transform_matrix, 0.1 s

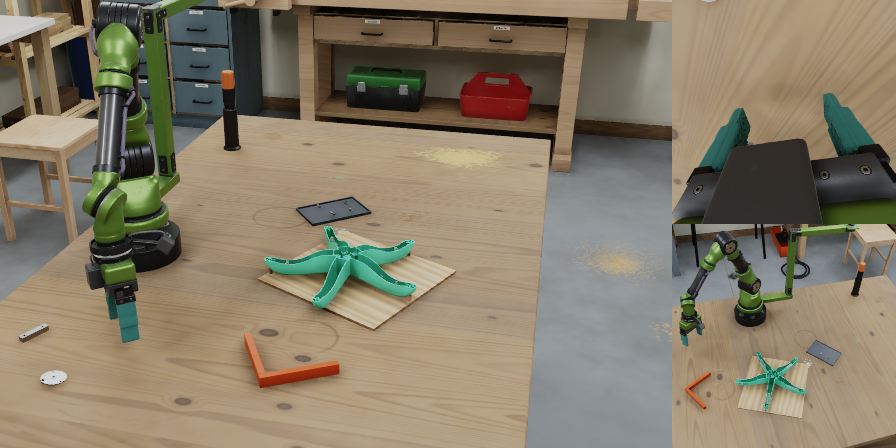R 129 -311 43, 5 -6 -100, -66 75 -8, 84. Camera 788 -1380 809, -23 87 -44, 97 25 -1
matrix: -0.751 -0.658 0.054 0.129 -0.660 0.749 -0.062 -0.311 0.001 -0.082 -0.997 0.043; gripper: 0.084

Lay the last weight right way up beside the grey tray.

matrix: -0.944 -0.330 0.013 0.072 -0.331 0.943 -0.033 -0.325 -0.002 -0.035 -0.999 0.049
